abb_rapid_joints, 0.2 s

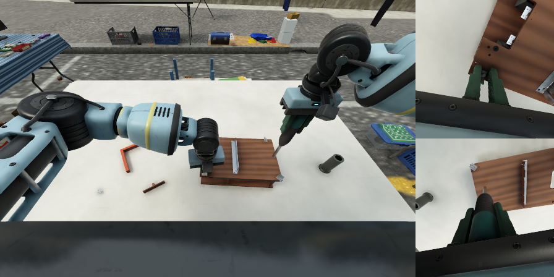R joints 109 51 -78 112 -86 101 62, 446 -243 289, -1 -1 -100, 0 100 -1, 32. L joints 103 13 -106 100 81 -74 -83, 408 6 96, 0 0 -100, 14 -99 0, 13. Torso joints 460. Base. Camera 156 0 610, 62 0 -78, 0 -100 0
T_ROB_R: MoveAbsJ [108.6,51.0,-77.8,112.2,-86.1,101.1,61.6], vmax, fine, tool0;
T_ROB_R: g_MoveTo 32.4;
T_ROB_L: MoveAbsJ [103.4,12.9,-106.0,99.6,80.8,-74.1,-83.3], vmax, fine, tool0;
T_ROB_L: g_MoveTo 13.0;
Set_torso [459.9];
Set_base [0.0,0.0,0.0];

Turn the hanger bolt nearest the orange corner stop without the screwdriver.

T_ROB_R: MoveAbsJ [108.8,51.1,-77.6,112.3,-85.9,101.1,61.6], vmax, fine, tool0;
T_ROB_R: g_MoveTo 0.0;
T_ROB_L: MoveAbsJ [103.4,13.2,-105.9,100.0,80.7,-74.2,-69.2], vmax, fine, tool0;
